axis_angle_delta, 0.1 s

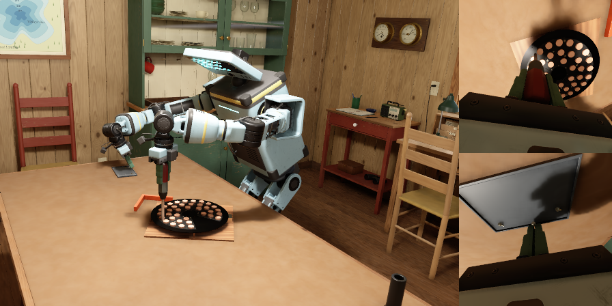R 523 -320 30, -43 4 -90, -9 -100 0, 2. L 638 316 193, 0 0 -100, -87 -50 0, 32. Base. Camera 1220 1587 719, -54 -79 -29, -84 54 6

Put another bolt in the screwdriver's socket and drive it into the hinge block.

right position: 0.1 0.0 0.9; rotation: 0.57 0.82 0.06 0.2; gripper: 0.0
left position: 0.0 0.0 -0.4; rotation: -0.91 0.22 -0.35 0.2; gripper: 0.0
base: 0.0 0.0 0.0
